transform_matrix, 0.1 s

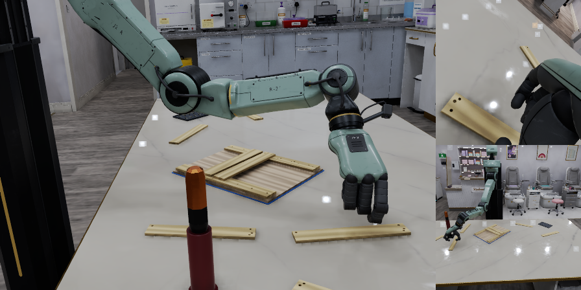R 676 -346 41, 0 1 -100, 1 -100 -1, 29, tips 22 23 129, 22 90 130, 8 52 89, -13 49 79. Base. Camera 398 -1089 445, 0 95 -32, 100 -2 -5
matrix: 1.000 0.013 -0.001 0.676 0.013 -1.000 0.006 -0.346 -0.001 -0.006 -1.000 0.041; gripper: 0.029; thumb: 0.022 0.023 0.129; index: 0.022 0.090 0.130; middle: 0.008 0.052 0.089; ring: -0.013 0.049 0.079
base: 0.000 0.000 0.000

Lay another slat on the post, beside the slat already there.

matrix: 1.000 0.013 -0.001 0.669 0.013 -1.000 0.006 -0.347 -0.001 -0.006 -1.000 0.030; index: 0.022 0.090 0.131; middle: 0.008 0.053 0.089; ring: -0.014 0.049 0.079
